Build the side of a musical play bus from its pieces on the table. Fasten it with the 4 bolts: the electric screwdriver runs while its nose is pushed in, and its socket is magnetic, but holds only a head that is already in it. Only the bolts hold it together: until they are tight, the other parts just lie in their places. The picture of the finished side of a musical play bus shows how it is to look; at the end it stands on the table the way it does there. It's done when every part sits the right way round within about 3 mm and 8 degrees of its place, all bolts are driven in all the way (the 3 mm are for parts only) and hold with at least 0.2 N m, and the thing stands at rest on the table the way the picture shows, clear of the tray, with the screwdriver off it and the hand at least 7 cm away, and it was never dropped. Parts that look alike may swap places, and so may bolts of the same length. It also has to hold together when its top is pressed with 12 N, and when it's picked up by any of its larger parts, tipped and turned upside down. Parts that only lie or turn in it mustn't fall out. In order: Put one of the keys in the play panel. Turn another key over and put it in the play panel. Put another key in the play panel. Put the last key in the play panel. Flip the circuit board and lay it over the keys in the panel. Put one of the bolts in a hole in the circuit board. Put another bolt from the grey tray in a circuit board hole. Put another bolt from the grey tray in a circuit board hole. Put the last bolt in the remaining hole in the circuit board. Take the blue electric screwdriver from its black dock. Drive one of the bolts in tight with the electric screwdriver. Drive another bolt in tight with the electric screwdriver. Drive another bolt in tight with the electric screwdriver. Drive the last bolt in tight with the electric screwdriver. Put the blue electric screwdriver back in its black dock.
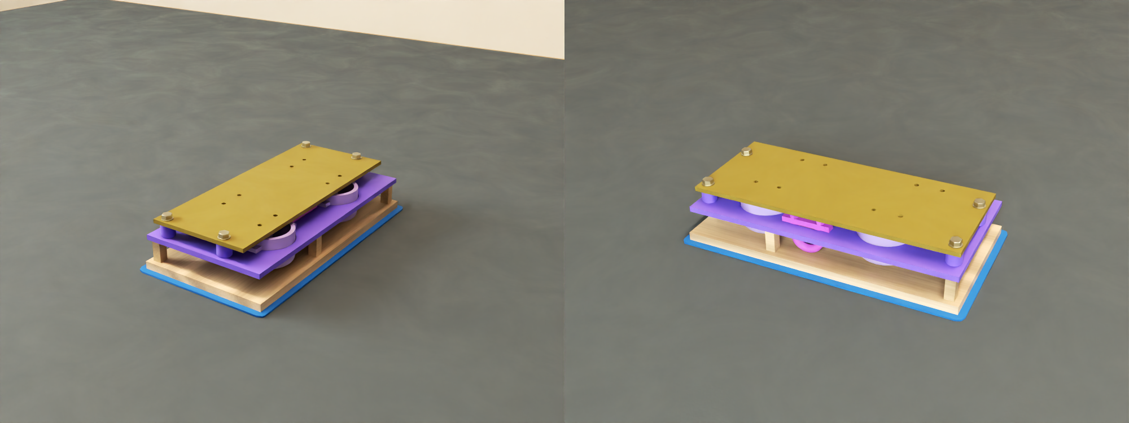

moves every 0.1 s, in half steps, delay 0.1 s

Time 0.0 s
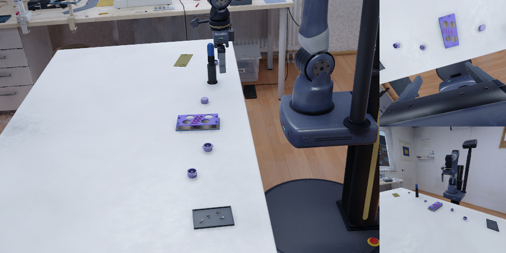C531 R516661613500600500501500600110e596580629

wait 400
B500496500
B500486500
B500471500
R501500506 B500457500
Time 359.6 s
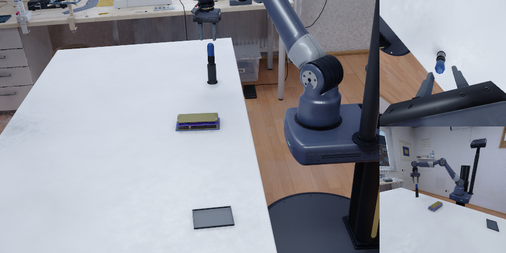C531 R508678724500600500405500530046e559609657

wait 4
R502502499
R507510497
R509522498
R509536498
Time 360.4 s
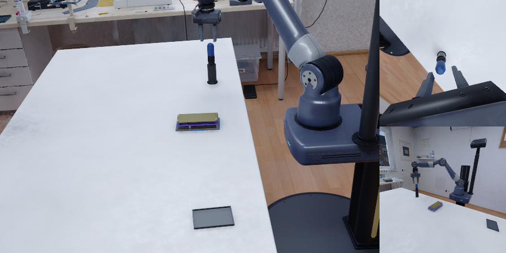C531 R508680723500600500405500530046e559609656

R507548497
R504558499
R502560499
R502556499
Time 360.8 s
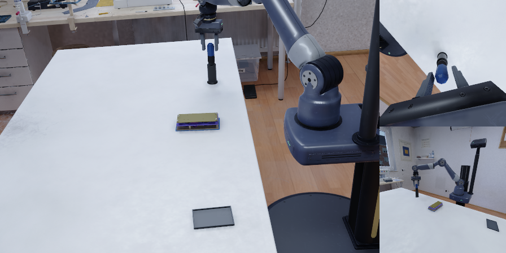C531 R509689723500600500405500530046e558610658

R502544499
R502530499
R502514500
hold
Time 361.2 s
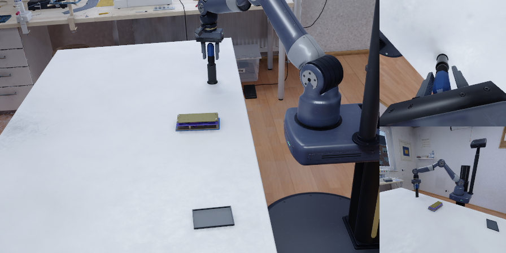C531 R509700723500600500405500530046e557612659

hold
R500498498500500500460
R500498498500500500460
R500498498500500500460
R500498498500500500463
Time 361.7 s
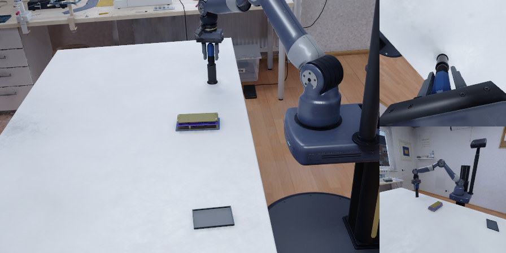C531 R510700723500600500405500530041e557612660

hold
hold
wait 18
R499494498
R499488498
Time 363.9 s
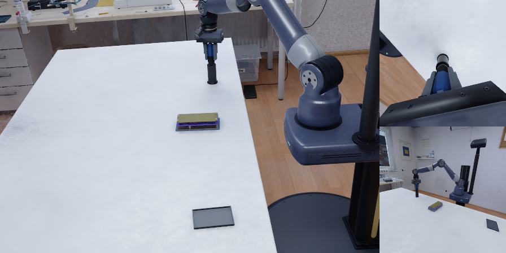C531 R510700723501600500405501530028e557612660

R499472498
R500454498
R500438498
R501430496
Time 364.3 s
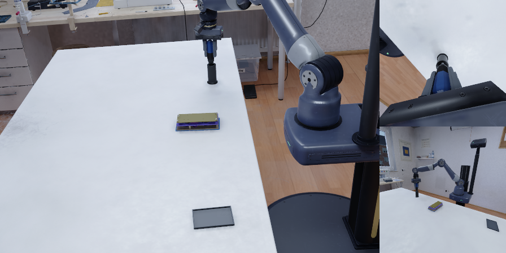C531 R509695723500600500405500530028e558611658

R499422496
R501420494
R502432484
R500446467
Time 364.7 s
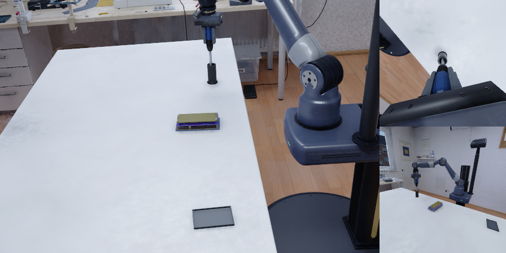C531 R509679722500600500405500530028e560607656

R501470445500498500500
R503488427500496500500
R502504412500496500500
R501516402500496500500
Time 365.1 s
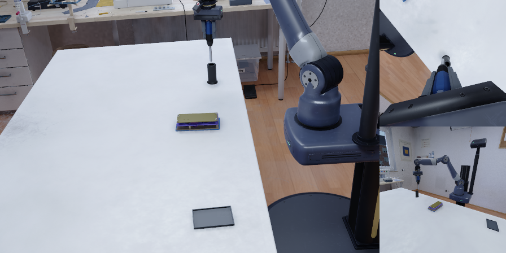C531 R509672714500600500404500529028e563600647

R502518398498496500500
R502514398498496500500
R500514397500496500500
R500516395500496500500
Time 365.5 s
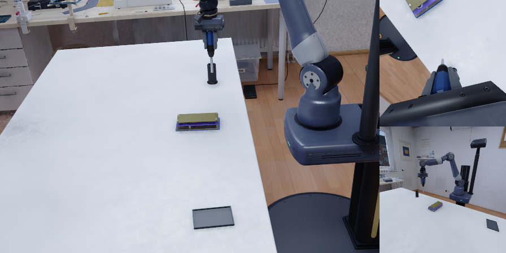C531 R509676690500600500403500526028e567591634

R502516396498494500500
R504516398
R503518400498496500500
R502522398500496500500
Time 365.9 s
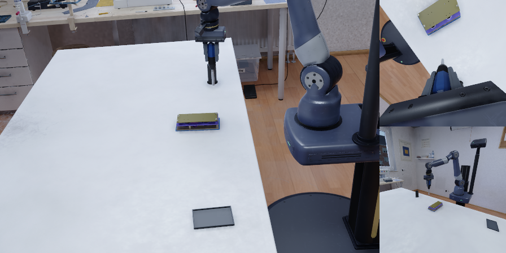C531 R509680668500600500403500523028e572586623

R499520399500496500500
R499518399498494500500
R501516410
R502516420500496500500
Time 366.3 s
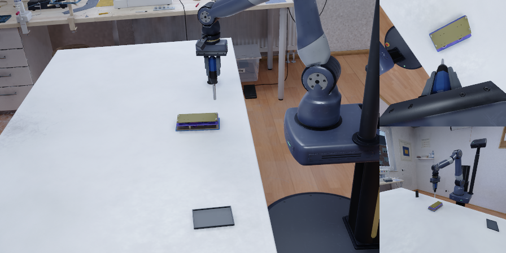C531 R509685645501600500402501519028e575584615

R504512441
R501508463
R500502484
hold
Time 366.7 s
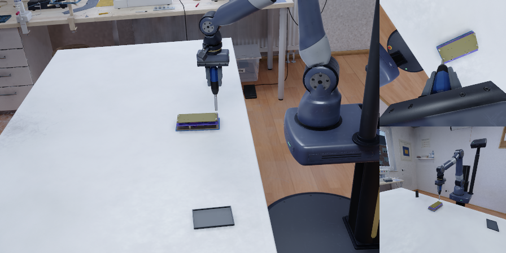C531 R509688632501600500402501517028e576583611

hold
R500498500
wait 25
R500498502498500500500
R495504511495500495500
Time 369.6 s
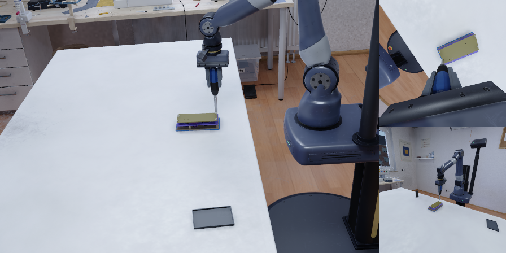C531 R509689631501600500402501517028e576583610

R491508519492500490500
R489508520490500489500
R491506519490500491500
R496506509
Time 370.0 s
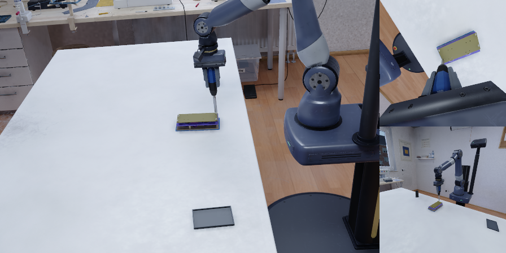C531 R507690634507600495402508517028e570585614

R499504504499500498500
hold
R502500500
R502502499
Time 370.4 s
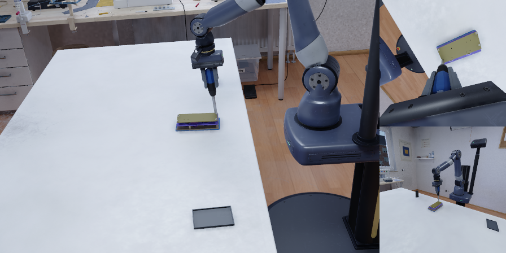C531 R507691635509599492402511517028e567587615

R500502498
R500502498
R500502500
R502504500
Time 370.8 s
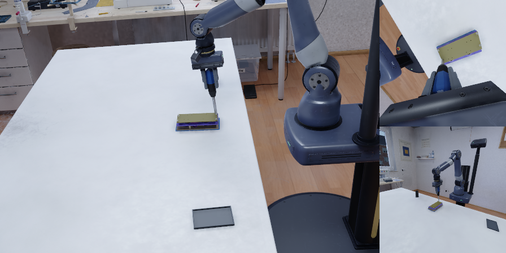C531 R507692635509599492402511517028e567587615

R502506500
R500506498
R500506498
R500506498
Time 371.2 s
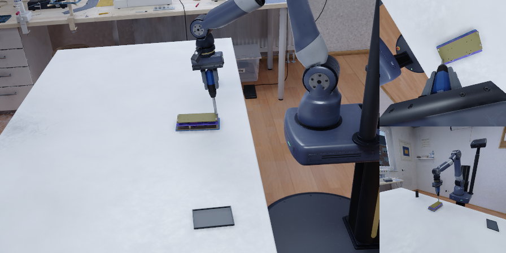C531 R507693635510599492402511517028e567587616

hold
hold
R500504498500500502500
R503502497503500505500
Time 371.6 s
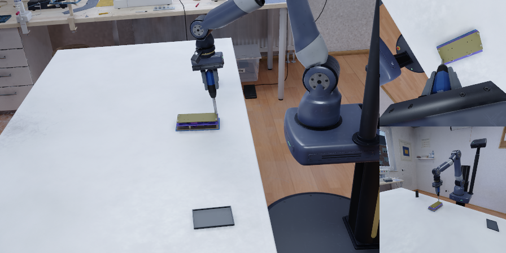C531 R507693635510599492402511517028e566587616

R505502495504500507500
R508502494506500510500
R508502494506500510500
R508502494506500508500
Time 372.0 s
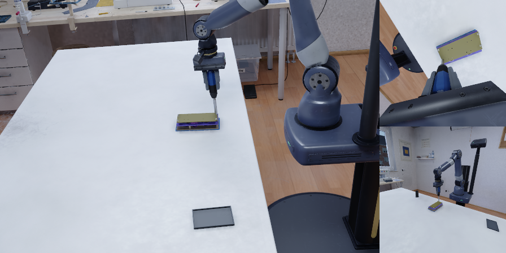C531 R508693634506600496402507517028e570586614

R506504493504500507500
R505504495
R503502497500500502500
R500504498
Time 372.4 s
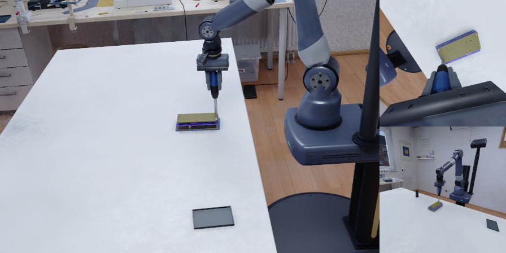C531 R509693633501600500401501517028e573584612

R500504498
hold
hold
hold
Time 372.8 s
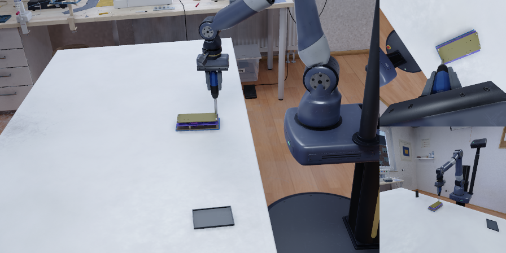C531 R509693633501600500401501517028e573584612

hold
R500506498
R500508498
R500508498
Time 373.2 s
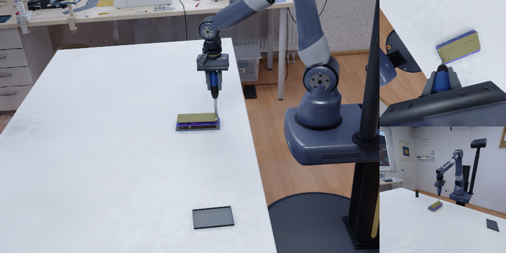C531 R509693633501600500401501517028e573584612

R500508498
R500508498
R500510498
hold
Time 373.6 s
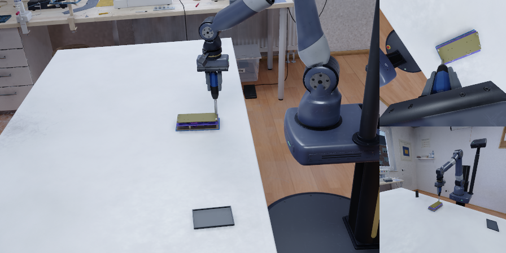C531 R509693633501600500401501517028e573584612

hold
hold
R500510498
hold
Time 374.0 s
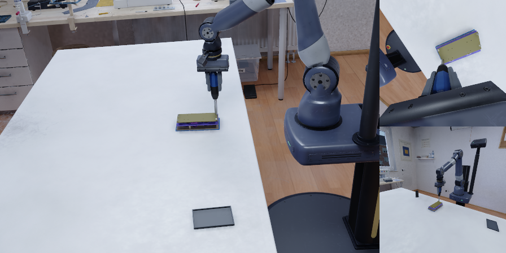C531 R509694633501600500401501517028e573584612

hold
hold
R500510498
hold
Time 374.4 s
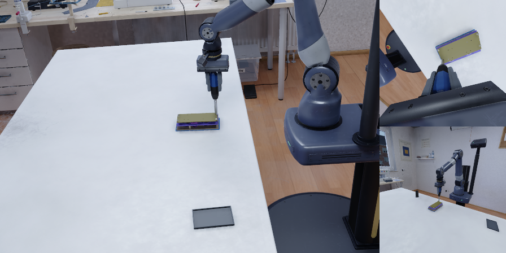C531 R509694633501600500401501517028e573584612

hold
R500510498
hold
hold
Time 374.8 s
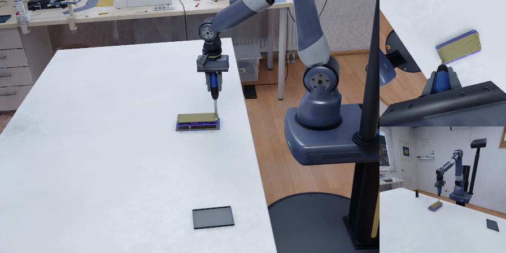C531 R509694633501600500401501517028e573584612

R500510498
hold
hold
R500512498
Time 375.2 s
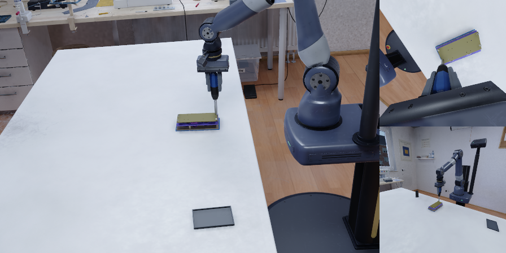C531 R509694633501600501401501517028e573584612

hold
R500510498
hold
hold
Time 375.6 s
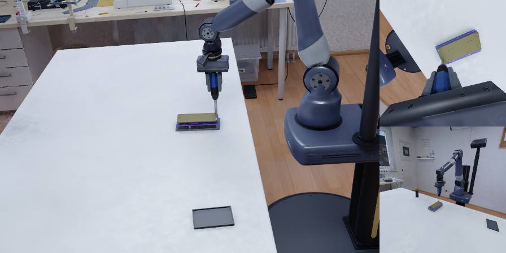C531 R509694633501600501401501517028e573584612

hold
R500510498
hold
hold
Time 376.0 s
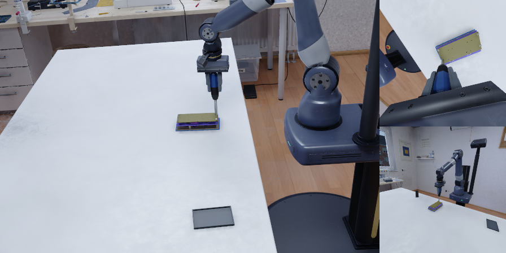C531 R509694633501600501401501517028e573584612

hold
hold
hold
hold
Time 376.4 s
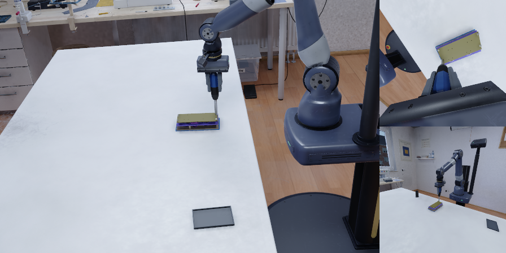C531 R509694633501600500401501517028e573584612

hold
R500508498500502500500
R499504494504502501500
R500502490508500500500
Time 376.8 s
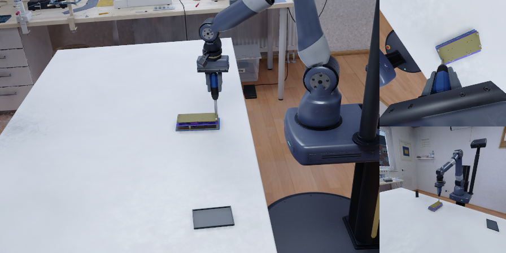C531 R509694633501600501401501517028e573584612

R501500486514500501500
R501500480518500500500
R500504475523500499500
R500506473525500500500
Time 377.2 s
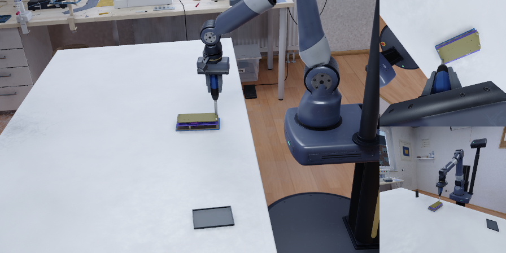C531 R509693630501599512401499517028e574584609

R500508473525500500500
R500510475523500499500
R500510475523500497500
R499506477521500499500
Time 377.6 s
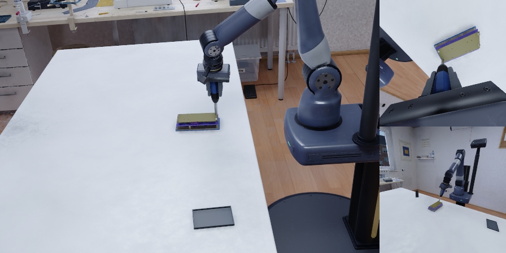C531 R509694625502594533401496517028e572584604

R501502480519500498500
R501490486
R502474492497502497500
R502466499479504495500
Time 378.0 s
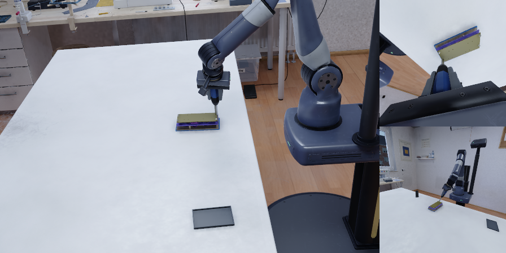C531 R509695620503589546401495516028e569585600

R501464502462502495500
R499472504454500501500
R499484504452500505500
R497496505459500507500
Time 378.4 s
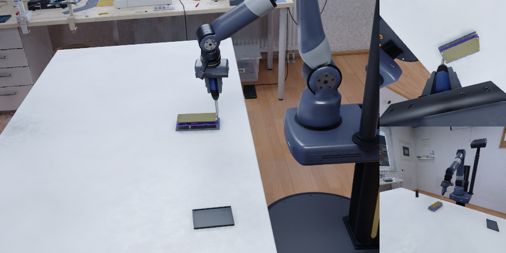C531 R509688620506597523402502518028e575583604

R495502505473500508500
R498504501486500507500
hold
hold
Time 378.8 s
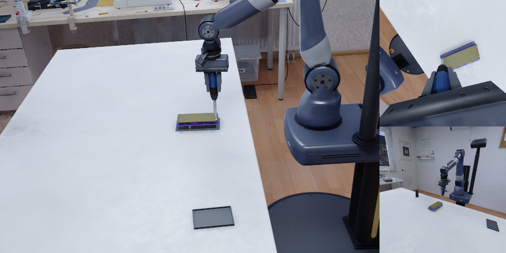C531 R508688621501600501402501518028e577583608

hold
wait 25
R501500502
R503504507
R504508509
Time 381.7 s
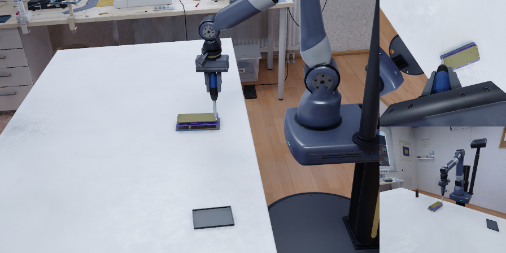C531 R508688621500600500402500518028e577583608

R504508509
R504506507
R503504505
R501502502
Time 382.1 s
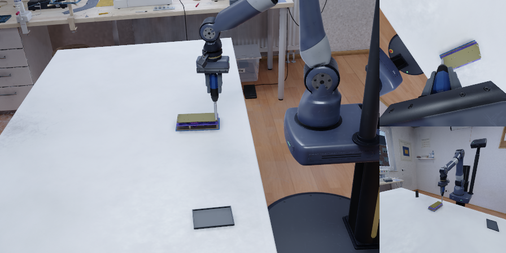C531 R509691623500600500402500518028e576583608

R502502500
R502502500
R502502500
R500502500
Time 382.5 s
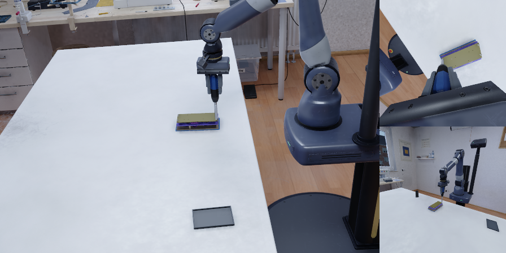C531 R509691623500600500402500518028e576583608

hold
R500502500
R502506500
R502508500
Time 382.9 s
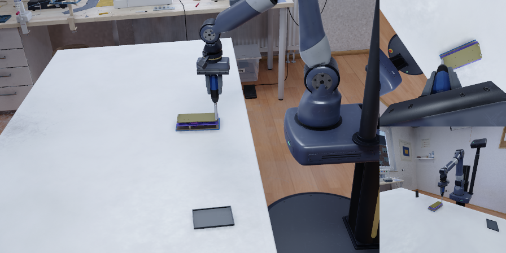C531 R509692623501600501402500518028e576583609

R502508500
R500508500
R502508500
hold
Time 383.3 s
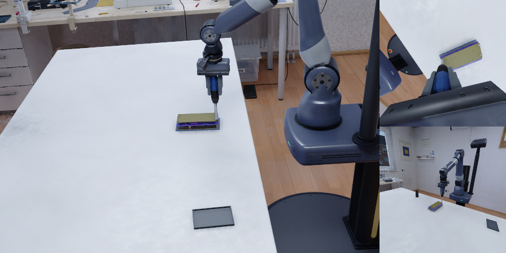C531 R509693623500600501402500518028e575583609

hold
hold
hold
hold
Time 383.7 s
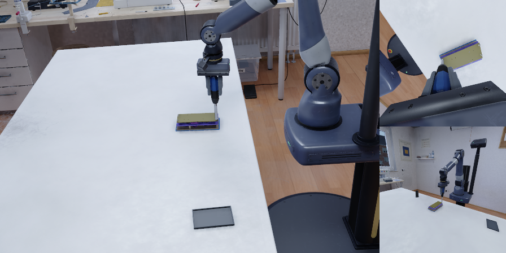C531 R509693623500600501402500518028e575583609

hold
hold
hold
hold
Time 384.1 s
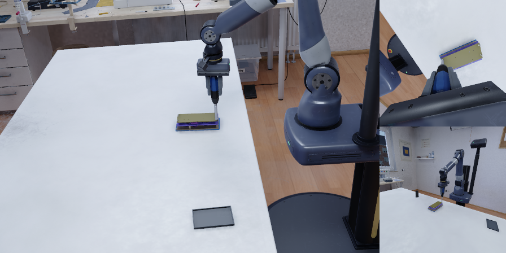C531 R509693623500600501402500518028e575583609

hold
hold
hold
hold
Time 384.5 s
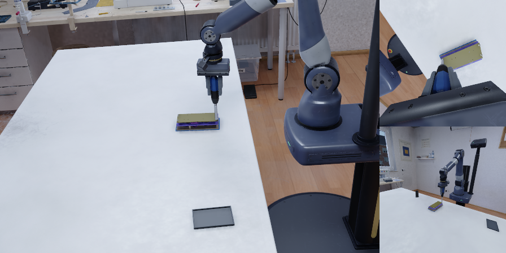C531 R509693623500600501402500517028e575583609

R502506500
R502508500
R500508500
R500508500
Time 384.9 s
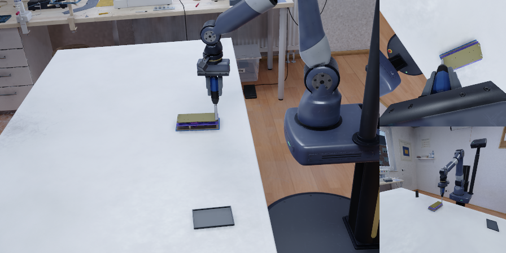C531 R509693623500600501402500517028e575584609

R502508500
R502510500
hold
hold
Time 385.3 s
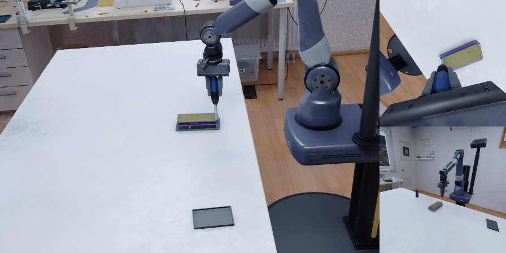C531 R509694623500600501402500517028e575584609

hold
R502510500
hold
hold
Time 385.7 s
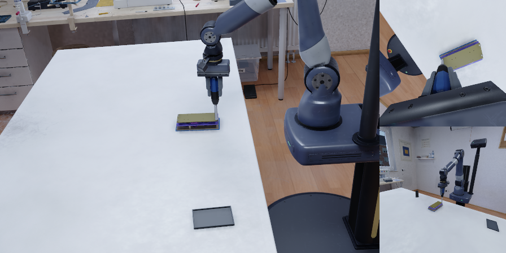C531 R509694623500600501402500517028e574584609

hold
R500510500
hold
hold
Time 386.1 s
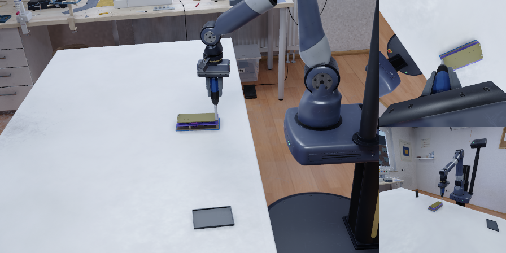C531 R509694623500600501402500517028e574584609

R502510500
hold
hold
hold
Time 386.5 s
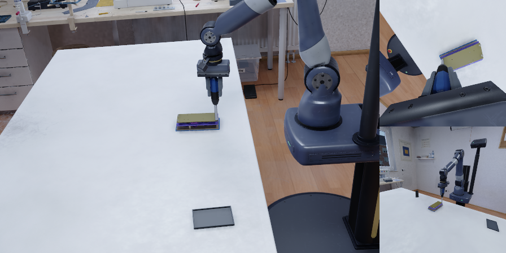C531 R509694623500600501402500517028e574584609

R502510500
hold
R502512500
hold
